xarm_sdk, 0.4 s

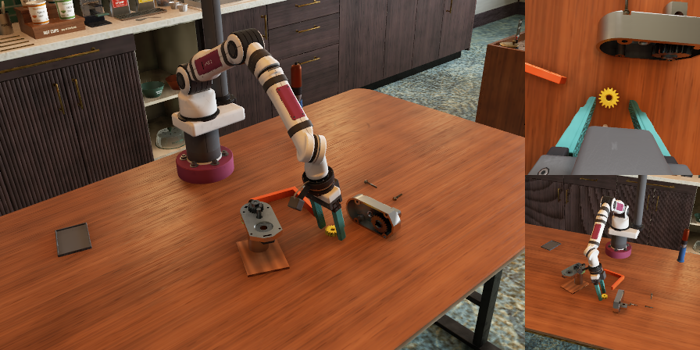R 491 41 21, -1 26 -97, 100 2 0, 54. Camera 1208 -676 737, -70 52 -49, 61 79 -5
arm.set_servo_cartesian([491.3, 41.0, 21.0, -179.8, -15.1, 91.1])
arm.set_gripper_position(574)

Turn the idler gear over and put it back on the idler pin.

arm.set_servo_cartesian([491.6, 33.0, 53.6, -179.8, -15.1, 91.2])
